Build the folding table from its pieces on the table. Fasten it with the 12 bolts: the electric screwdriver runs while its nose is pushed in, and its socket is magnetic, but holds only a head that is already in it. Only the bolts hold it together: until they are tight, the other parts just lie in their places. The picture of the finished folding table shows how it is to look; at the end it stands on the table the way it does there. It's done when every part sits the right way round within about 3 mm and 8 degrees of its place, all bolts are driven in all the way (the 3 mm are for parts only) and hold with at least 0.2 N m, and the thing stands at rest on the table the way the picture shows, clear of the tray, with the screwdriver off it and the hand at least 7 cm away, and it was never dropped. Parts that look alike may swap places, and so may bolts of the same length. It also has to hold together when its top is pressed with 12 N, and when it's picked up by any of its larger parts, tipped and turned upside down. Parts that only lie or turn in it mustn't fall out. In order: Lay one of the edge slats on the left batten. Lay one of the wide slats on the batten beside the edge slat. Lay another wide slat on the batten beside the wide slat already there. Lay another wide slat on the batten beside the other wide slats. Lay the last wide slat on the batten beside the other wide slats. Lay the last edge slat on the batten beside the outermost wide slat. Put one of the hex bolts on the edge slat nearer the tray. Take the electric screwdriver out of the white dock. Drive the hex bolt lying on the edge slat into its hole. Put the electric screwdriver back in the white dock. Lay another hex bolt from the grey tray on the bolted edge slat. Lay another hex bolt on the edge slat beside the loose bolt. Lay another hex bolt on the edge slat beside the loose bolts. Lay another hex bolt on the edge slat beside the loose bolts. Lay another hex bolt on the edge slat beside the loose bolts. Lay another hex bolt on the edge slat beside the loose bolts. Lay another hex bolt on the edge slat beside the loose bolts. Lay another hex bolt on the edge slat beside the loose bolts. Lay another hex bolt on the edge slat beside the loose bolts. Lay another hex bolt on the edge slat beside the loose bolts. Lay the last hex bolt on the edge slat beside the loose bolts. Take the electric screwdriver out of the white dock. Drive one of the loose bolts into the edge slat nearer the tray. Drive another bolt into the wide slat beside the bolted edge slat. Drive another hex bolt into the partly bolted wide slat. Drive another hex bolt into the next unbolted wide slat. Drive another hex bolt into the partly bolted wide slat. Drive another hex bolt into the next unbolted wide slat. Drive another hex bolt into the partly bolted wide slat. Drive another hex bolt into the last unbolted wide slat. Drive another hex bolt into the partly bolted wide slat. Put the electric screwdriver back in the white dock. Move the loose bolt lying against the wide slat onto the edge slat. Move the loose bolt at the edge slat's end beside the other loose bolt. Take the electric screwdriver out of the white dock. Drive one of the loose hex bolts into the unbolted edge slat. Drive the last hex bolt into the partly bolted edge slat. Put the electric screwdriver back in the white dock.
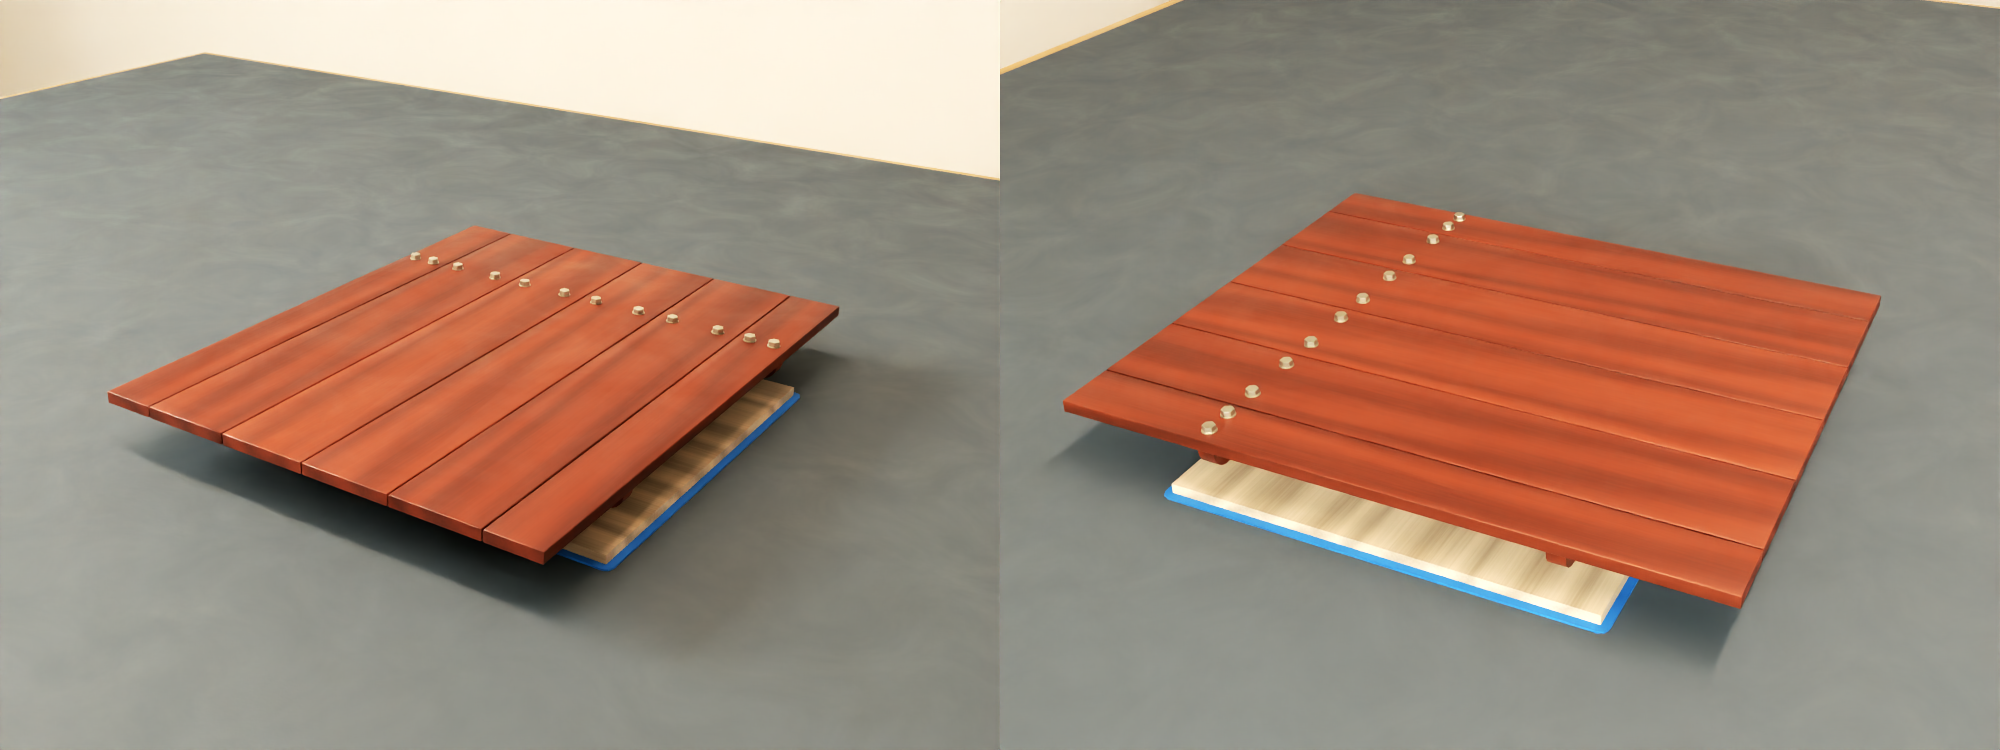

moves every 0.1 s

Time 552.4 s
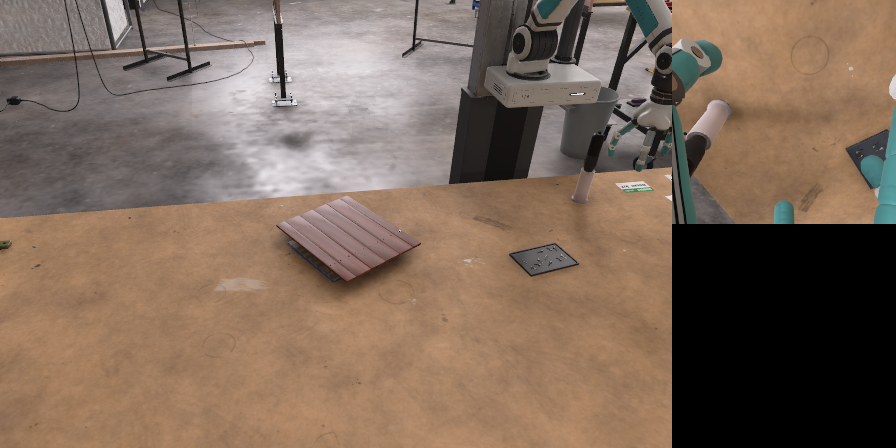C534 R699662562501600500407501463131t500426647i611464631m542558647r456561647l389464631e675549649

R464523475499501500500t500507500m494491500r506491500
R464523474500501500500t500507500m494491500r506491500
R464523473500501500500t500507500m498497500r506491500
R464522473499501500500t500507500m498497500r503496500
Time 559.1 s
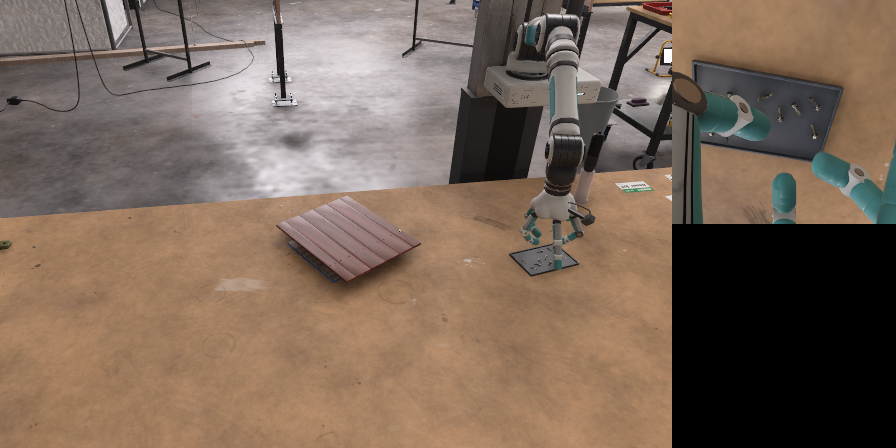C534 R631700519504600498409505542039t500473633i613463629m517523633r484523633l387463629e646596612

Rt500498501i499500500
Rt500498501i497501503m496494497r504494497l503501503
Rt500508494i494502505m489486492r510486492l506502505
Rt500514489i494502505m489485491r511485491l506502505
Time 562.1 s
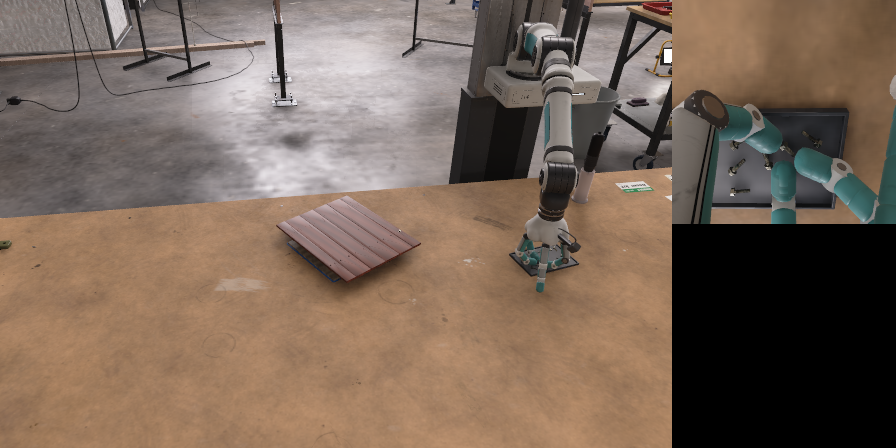C534 R629717517503600498419503559016t500484633i611464631m509513632r490513632l387463629e645610609

R500507501
R500504501
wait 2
Rr500501501
Rm501501501
Rt500503500i501500498m499499501r502499501
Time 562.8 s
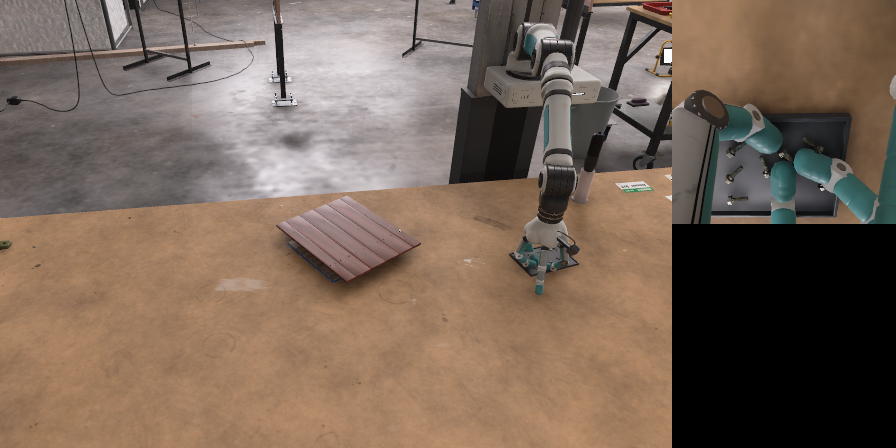C534 R629718517502600498419503559015t500484633i611464631m509512632r490512632l387463629e645612609

R501500500t500502499i501500499m499499500r501499500
Rt500504497i499500501m498497498r502498498l503501503
Rt500505496i496501503m497496497r503496497l507502506
R500498501i494502505l508503507
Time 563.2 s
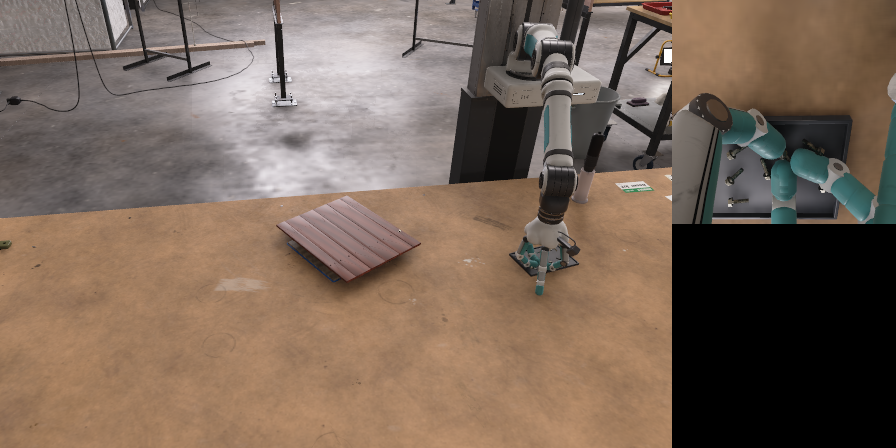C534 R630718516502600498419503559008t500488630i608465633m507510631r492510631l390464632e645612609

Rt500501500i494502505m499499500r501499500l506502505
R499498501i495502504l506502505
Rt500499501i499501501l505502504
Rt500500501i501500499l504502503
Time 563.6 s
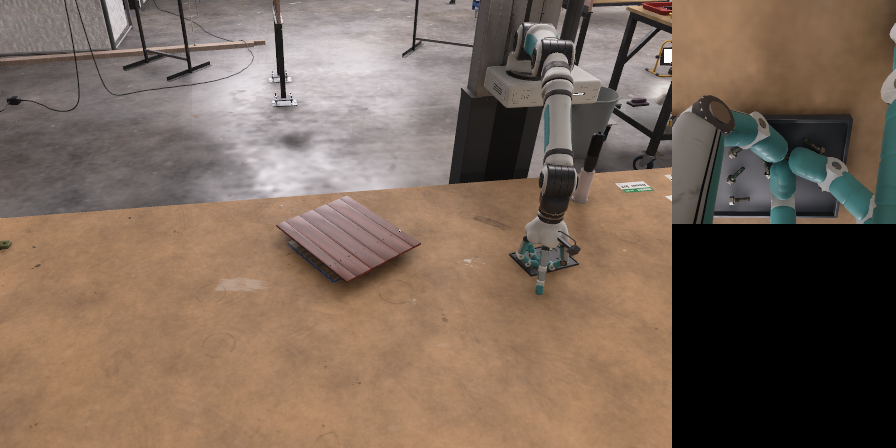C534 R630718516503600498419503559006t500489630i603466638m507509631r493509631l392465634e645612609

Rt500498502m500501501r500501501
Rt500497503i509497492m501502502r499502502l496499496
R500501501l495499496
R500502501t500499501m501502501l494499495
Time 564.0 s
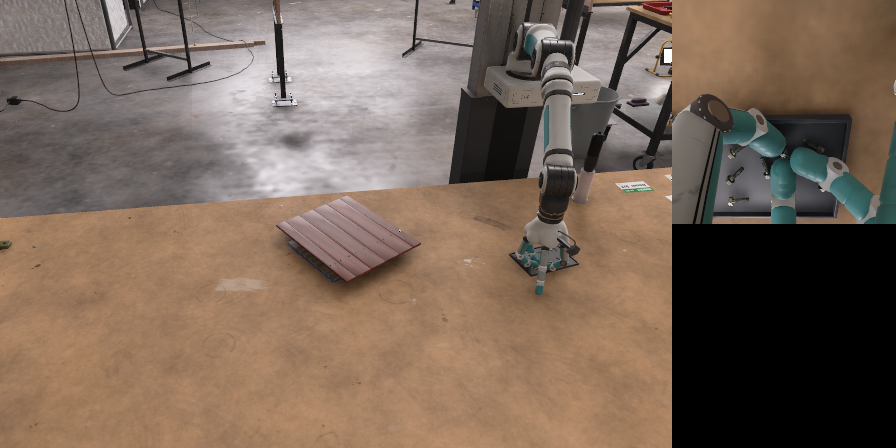C534 R630718516503600498419503559009t500487633i610464632m507510632r492510632l389464631e645612609

Rl497499498
hold
Rt500501500m500501501r500501501
Rt500504500m498497501r502498501
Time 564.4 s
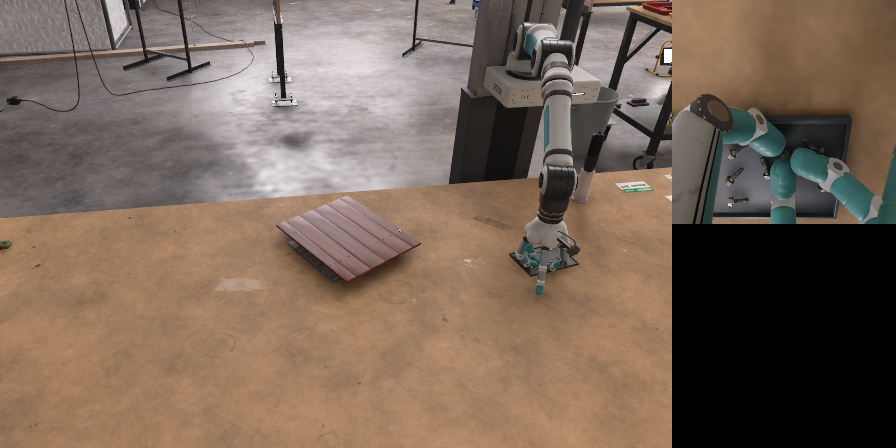C534 R630718516502600498419503559010t500487632i612464630m508510632r492510632l387463629e645612609

R501502501t500505500r503497501
Rt500505500m499499501r501499501
Rt500500499
Rt500501498i499500501m498499499r502500499l502501502
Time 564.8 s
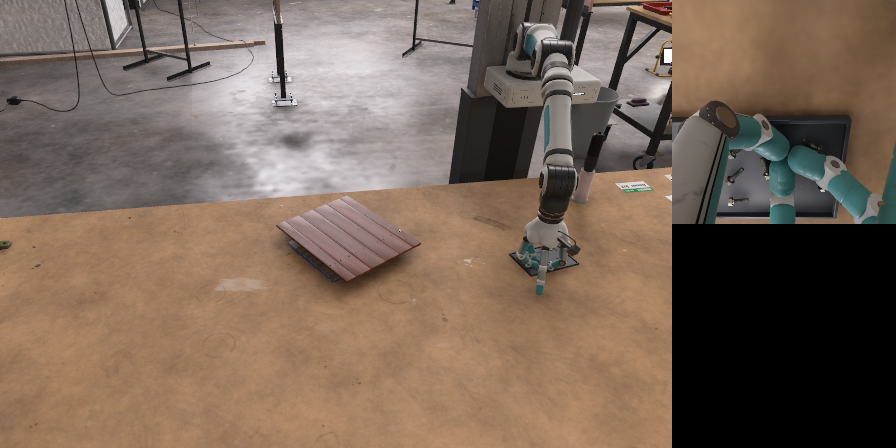C534 R630718516502600498419503559004t500491633i612464630m507508632r493508632l387463629e645612609

Rt500502498i495502504m497498498r503499498l505502505
Ri494502505l506502505
Ri494502505l506502505
Ri494502504m497500499l505502504
